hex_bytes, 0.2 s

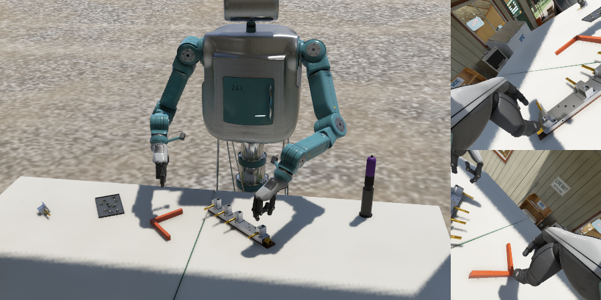R -245 938 1697, 0 98 -21, 1 -21 -98, 19, tips 15 23 124, 16 71 125, 6 43 74. L 108 973 1521, -6 100 2, 75 3 66, 25, tips 15 -19 125, 15 -74 125, 6 -43 74. Base. Camera 1841, -1 43 90, 100 2 0

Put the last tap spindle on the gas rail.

800800800800800800CC4800800800800800800800800800800800800800800800BDE8008008008008008008008008008006DD804
